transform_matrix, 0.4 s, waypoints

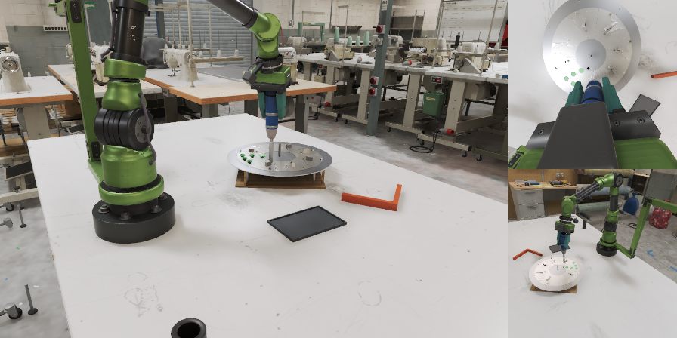R 402 55 194, 23 15 -96, 54 -84 0, 37. Camera -172 -743 401, 51 79 -35, 84 -54 1
matrix: 0.810 0.540 0.229 0.402 0.518 -0.842 0.152 0.055 0.275 -0.004 -0.962 0.194; gripper: 0.037

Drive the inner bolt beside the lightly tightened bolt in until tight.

matrix: 0.808 0.540 0.233 0.403 0.519 -0.841 0.150 0.056 0.277 0.000 -0.961 0.191; gripper: 0.000
